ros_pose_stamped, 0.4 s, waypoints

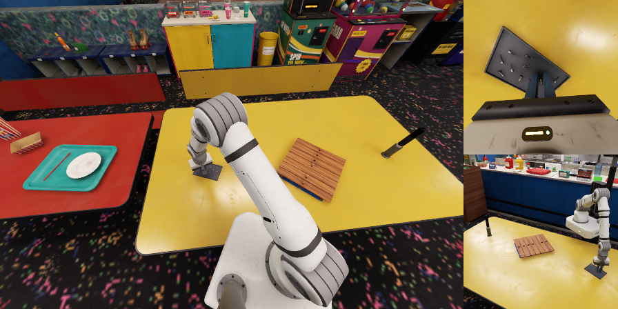R 330 494 16, 6 7 -100, -75 66 0, 11. Base. Head 22 55. Camera -10 177 785, 53 22 -82, 38 -92 0
pose: {position: {x: 0.3302, y: 0.4943, z: 0.0159}, orientation: {x: -0.412, y: 0.910, z: 0.019, w: 0.040}}
gripper: {position: 0.0108}
base: {forward: 0.0000, left: 0.0000, turn_left: 0.000}
head: {pan: 0.391, tilt: 0.959}

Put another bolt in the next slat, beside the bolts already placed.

pose: {position: {x: 0.3306, y: 0.4939, z: 0.0201}, orientation: {x: -0.406, y: 0.913, z: 0.019, w: 0.040}}
gripper: {position: 0.0000}
base: {forward: 0.0004, left: 0.0000, turn_left: 0.000}
head: {pan: 0.390, tilt: 0.958}
